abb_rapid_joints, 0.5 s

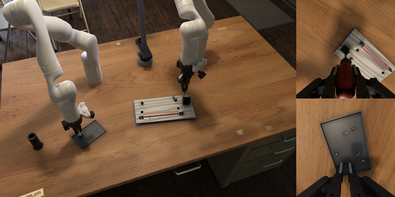R joints -44 41 -32 117 39 34 85, 421 -472 37, 0 0 -100, 98 19 0, 11. L joints 82 33 66 110 -34 60 -31, 379 96 170, 2 2 -100, 50 -87 -1, 32. Camera 1155 -357 1109, -60 20 -77, 31 95 0
T_ROB_R: MoveAbsJ [-44.0,41.0,-32.2,116.5,39.3,33.6,85.4], vmax, fine, tool0;
T_ROB_R: g_MoveTo 11.2;
T_ROB_L: MoveAbsJ [81.9,33.0,66.4,109.9,-34.2,59.8,-30.6], vmax, fine, tool0;
T_ROB_L: g_MoveTo 32.0;

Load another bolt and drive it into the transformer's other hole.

T_ROB_R: MoveAbsJ [-47.1,41.4,-34.9,114.8,40.1,36.1,92.5], vmax, fine, tool0;
T_ROB_R: g_MoveTo 14.2;
T_ROB_L: MoveAbsJ [82.6,33.8,67.4,110.8,-35.4,59.2,-29.5], vmax, fine, tool0;
T_ROB_L: g_MoveTo 0.0;
